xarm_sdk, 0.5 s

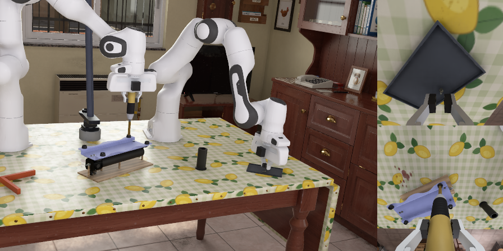R 310 80 262, 1 -1 -100, 0 100 -1, 31. L 576 598 32, 0 -4 -100, 100 5 0, 12. Camera 2086 -572 699, -85 44 -27, 44 89 9
right.set_servo_cartesian([309.6, 79.9, 262.5, -179.6, 0.4, -179.8])
right.set_gripper_position(332)
left.set_servo_cartesian([575.6, 598.0, 32.4, 179.9, 2.5, 92.9])
left.set_gripper_position(123)

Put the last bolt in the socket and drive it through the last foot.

right.set_servo_cartesian([309.6, 79.1, 256.6, -179.8, 0.5, -179.8])
right.set_gripper_position(1)
